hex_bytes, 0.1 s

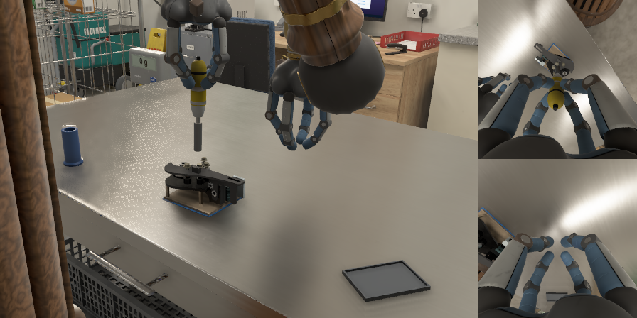R 131 381 1061, 0 100 -1, 88 0 -47, 28, tips 0 -24 179, 23 0 179, 0 23 179, -24 0 179. L -78 226 975, 0 100 -1, -64 -1 -77, 25, tips 0 21 177, 23 1 178, 0 -23 177, -21 1 178. Base. Camera 488, 0 37 93, 100 -1 0

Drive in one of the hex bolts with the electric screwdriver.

800800800800800800DC0800800800800800800800800800800800800807818859828804800F27800800800800800800800800800800800800800800800
